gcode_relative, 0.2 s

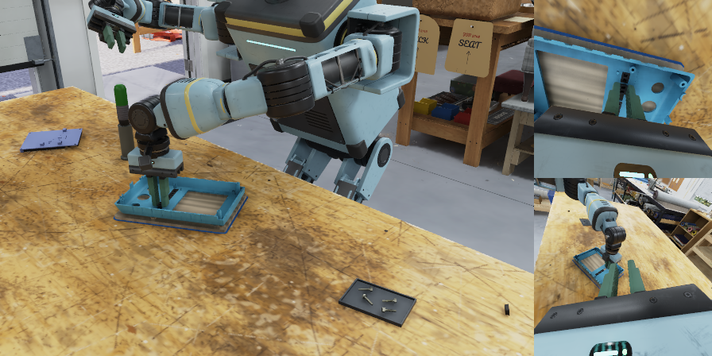R 461 -240 337, 40 85 -34, 86 -21 47, 18. L 539 7 30, -1 0 -100, 51 -86 0, 12. Base. Camera 1108 933 597, -63 -64 -44, -71 71 -1

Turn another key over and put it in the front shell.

T2 G91 G1 X-0.7 Y0.5 Z0.0 A0.0 B0.0 C0.0 S0.3
